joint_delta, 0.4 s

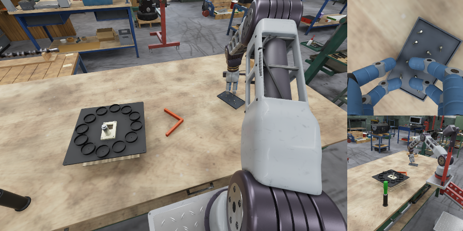R joints 27 62 68 -17 53 -157, 884 -374 38, -12 -20 -97, -78 63 -4, 19, tips 18 -21 139, 18 14 137, -18 14 137, -18 -14 137. Torso joints 405. Base. Head -16 48. Camera 290 168 614, 64 -18 -74, -27 -96 0

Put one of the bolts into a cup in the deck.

R499508505488465441512t500491492i500500494m500500494r500500494
